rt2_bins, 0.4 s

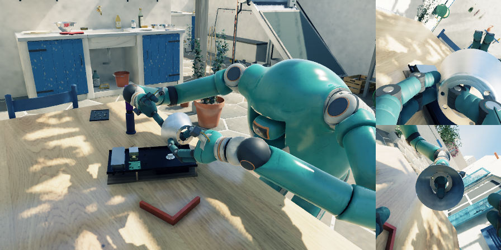R 515 -88 247, -1 100 -5, 50 5 87, 118, tips 0 -68 146, 12 67 147, -12 67 146. L 541 47 229, 31 -93 -20, -72 -37 59, 0, tips 0 7 144, 12 -5 146, -12 -8 146. Base. Camera 891 683 590, -48 -78 -39, -86 52 1

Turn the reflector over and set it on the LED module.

0 129 158 130 136 129 128 17 128 128 128 128 128 128 128 128 128 129 121 131 122 120 127 255 128 128 128 128 128 128 128 128 128 128 128 128
